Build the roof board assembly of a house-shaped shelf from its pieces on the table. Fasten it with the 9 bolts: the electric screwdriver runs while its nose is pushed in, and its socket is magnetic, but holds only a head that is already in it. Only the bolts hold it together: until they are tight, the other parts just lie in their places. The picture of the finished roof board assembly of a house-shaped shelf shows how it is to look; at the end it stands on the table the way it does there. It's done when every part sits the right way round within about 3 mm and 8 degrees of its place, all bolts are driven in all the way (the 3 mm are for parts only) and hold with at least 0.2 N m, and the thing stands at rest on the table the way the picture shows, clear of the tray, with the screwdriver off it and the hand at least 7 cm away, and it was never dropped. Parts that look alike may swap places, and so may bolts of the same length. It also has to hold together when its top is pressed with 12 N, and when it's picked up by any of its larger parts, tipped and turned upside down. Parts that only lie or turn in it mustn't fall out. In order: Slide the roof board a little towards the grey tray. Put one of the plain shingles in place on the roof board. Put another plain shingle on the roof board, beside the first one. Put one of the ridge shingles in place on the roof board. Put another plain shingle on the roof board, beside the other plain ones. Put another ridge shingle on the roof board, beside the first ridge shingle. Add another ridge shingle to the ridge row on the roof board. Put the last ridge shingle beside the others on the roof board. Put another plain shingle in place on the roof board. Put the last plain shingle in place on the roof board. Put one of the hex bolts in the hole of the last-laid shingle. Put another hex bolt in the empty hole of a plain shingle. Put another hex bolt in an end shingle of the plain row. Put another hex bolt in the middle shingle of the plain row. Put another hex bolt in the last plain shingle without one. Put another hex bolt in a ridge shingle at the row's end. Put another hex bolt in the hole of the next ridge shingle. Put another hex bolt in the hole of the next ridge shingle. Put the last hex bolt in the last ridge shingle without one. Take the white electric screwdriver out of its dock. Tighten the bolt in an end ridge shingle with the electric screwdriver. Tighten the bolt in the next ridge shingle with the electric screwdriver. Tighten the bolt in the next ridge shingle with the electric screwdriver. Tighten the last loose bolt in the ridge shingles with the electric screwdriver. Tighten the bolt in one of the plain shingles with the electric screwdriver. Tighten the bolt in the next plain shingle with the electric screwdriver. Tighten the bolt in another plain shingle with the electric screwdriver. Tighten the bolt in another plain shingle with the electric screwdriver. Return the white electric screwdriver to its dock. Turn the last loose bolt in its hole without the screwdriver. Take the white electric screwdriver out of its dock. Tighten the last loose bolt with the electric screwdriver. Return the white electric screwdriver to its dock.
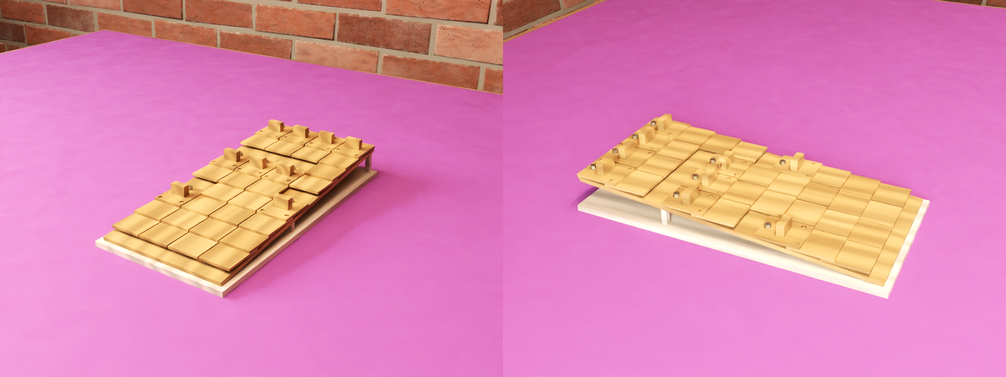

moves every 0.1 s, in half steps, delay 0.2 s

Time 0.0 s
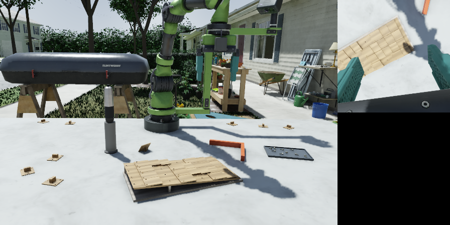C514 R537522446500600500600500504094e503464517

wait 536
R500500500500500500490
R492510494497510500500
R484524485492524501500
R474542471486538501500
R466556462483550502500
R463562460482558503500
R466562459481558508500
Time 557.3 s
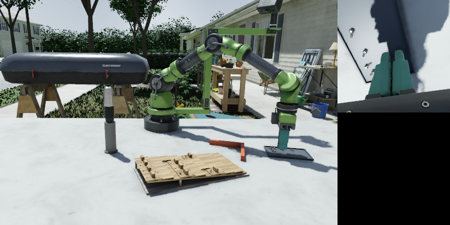C514 R601583463500600500478500402007e545493507

R489500501500438500500
R490500502500438500500
R489502504500436500500
R489504501500442500500
R492508501500450500500
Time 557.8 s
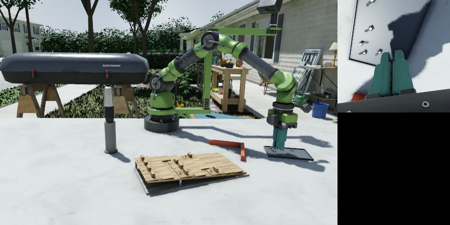C514 R598583464500600500536500407007e542490504

R494514501500464500500
R496522502
R497526500500496500500
R497520500
R498512499
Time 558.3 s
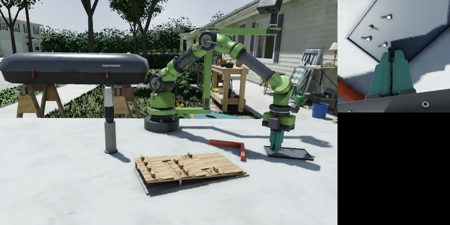C514 R596586464500600500569500427007e540490502

hold
hold
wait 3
R500500500500500500514
R500500500500500500504
hold
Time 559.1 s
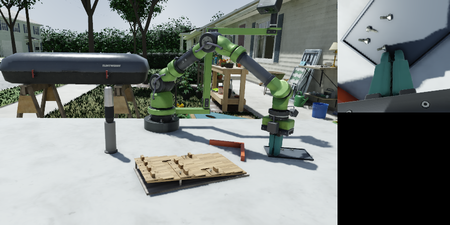C514 R596589464500600500569500427007e540492501

hold
R499498502500500503500
R500490500497500503500
R498486499491500508500
R497490497483500517500
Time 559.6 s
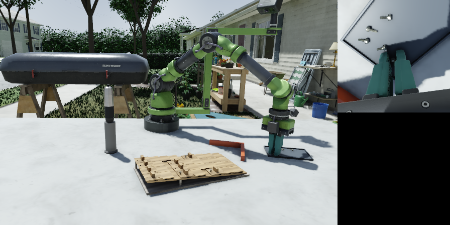C514 R596589464499600500569500427011e540492501

R498494499477500525500e530512527
R498494499473502530500e532520524
R497494497471502533500e535526523
R496496499469500534500e536534522
R497494497468500533500e538538520
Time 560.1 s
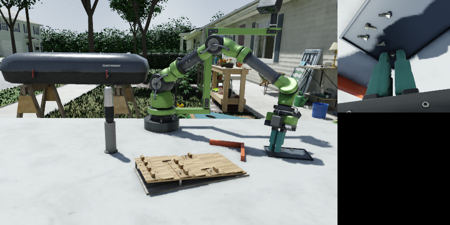C514 R595586464479596481568500427011e546493507

R497494497469500532500e538544520
R498494499469500532500e536550519
R498494499469500532500e532556511
R498496499474500528500e524556502
R498498499479502522500e518550497
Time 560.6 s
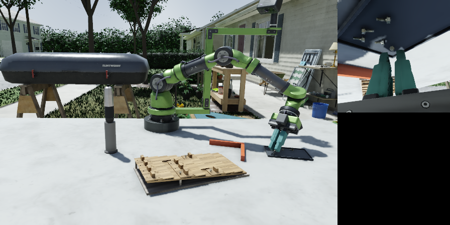C514 R595585463453576456568500427011e556504513

R498502499485500516500
R498508499491500511500e507528498
R501508498
hold
hold
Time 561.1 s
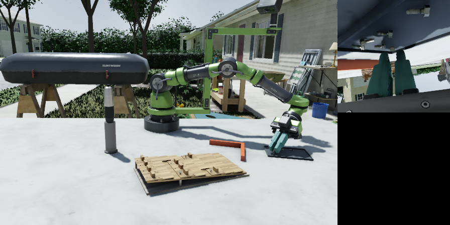C514 R594585463441560446568500426011e561516513

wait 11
R498502499
R498506499
R498506499e498506490
R501506498
hold
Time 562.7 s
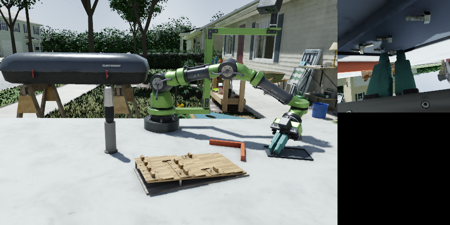C514 R594586463441560446568500426011e561517512

hold
R499502502500500500496
hold
hold
hold
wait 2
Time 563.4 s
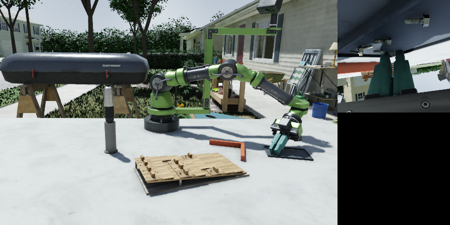C514 R594586463441560446568500426007e560518511

R500502500500500500497
hold
hold
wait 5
R499494502e495496493
R499480504
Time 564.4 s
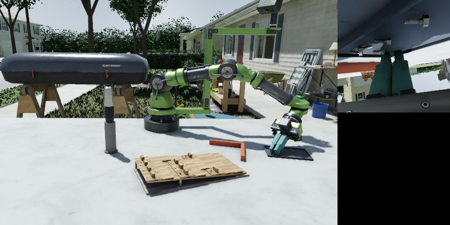C514 R594586463441560446568500426006e560518511

R499456502
R501434498
R485428490504502495500
R454436481513506487500
R428454467518510481500e419410444
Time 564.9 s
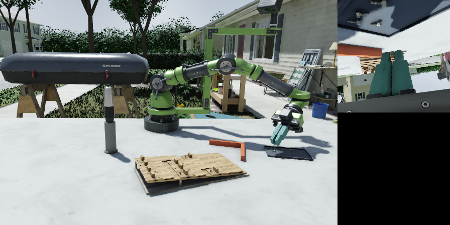C514 R594576463441561446568500426006e559512511

R419472460519510477500
R415484456520510475500
R414486453520512475500
R414488450520512475500
R414490450519512474500
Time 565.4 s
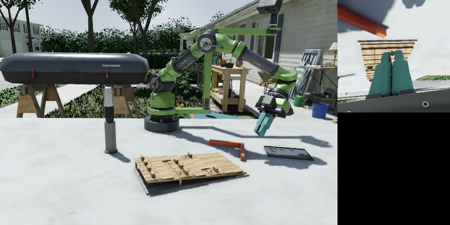C514 R574566453452579462561500421006e537491499

R413494452519512474500e401470473
R411494454517512473500
R409496454517512473500
R409500457517510473500
R408504458516510474500
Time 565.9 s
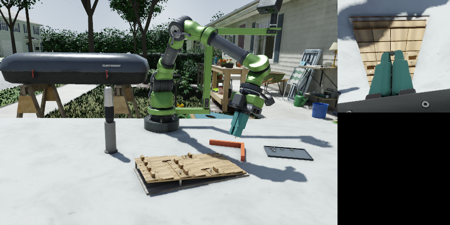C514 R550564440471594482552500415006e511480492

R409506459514512473500e414504489
R410510458516512471500
R410516458514510470500
R409516457513510472500
R409516457511510473500
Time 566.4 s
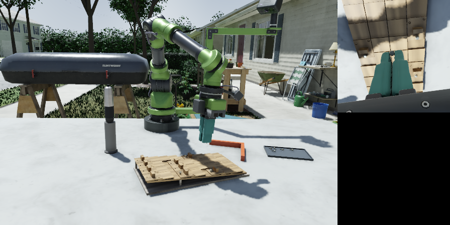C514 R525566428495600498543500410006e488480489

R418522461510510475500
R440530472508508481500
R465536482504506488500e464538481
R486540491502502494500
R495532496
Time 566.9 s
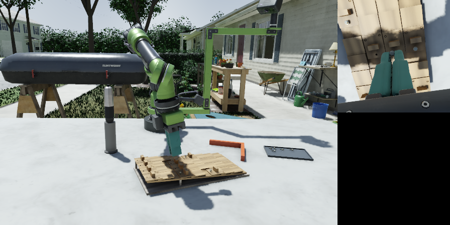C514 R505572419518598507535500407006e470489484

R500518497
R501508498
R500506500
R500504500
hold
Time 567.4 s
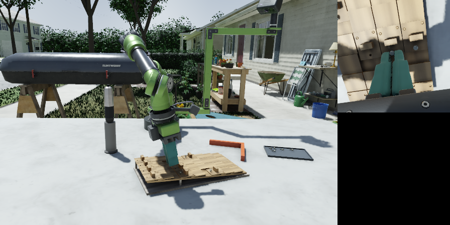C514 R504578418520598507535500406006e468494482

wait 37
R500502500
R500506500
R502510501
R502510501
R500508500
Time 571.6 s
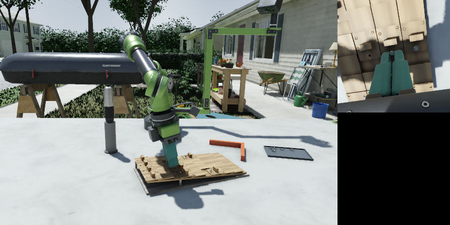C514 R504579418519598507535500406006e468494481

R498508499
R498506499
R498504499
R498504499
hold
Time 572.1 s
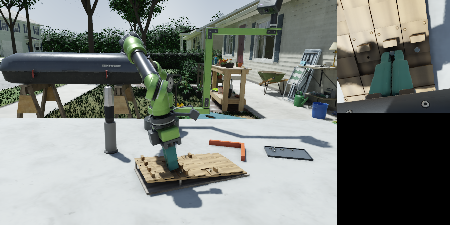C514 R504581418519598507535500406006e467495481

hold
hold
hold
hold
hold
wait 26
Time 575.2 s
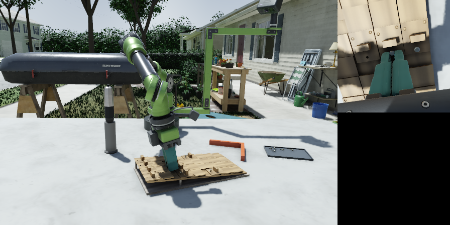C514 R504582418519598507535500406006e467495481

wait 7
R500502500
R499502502500500500506
hold
hold
hold
hold
hold
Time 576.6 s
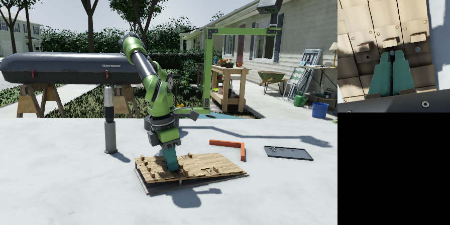C514 R504582418520598507535500406012e467495481

hold
hold
hold
hold
hold
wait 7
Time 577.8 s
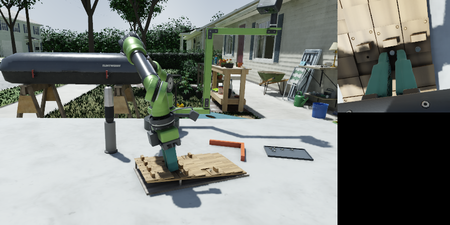C514 R504582418519598507535500406012e467495481

hold
hold
hold
hold
hold
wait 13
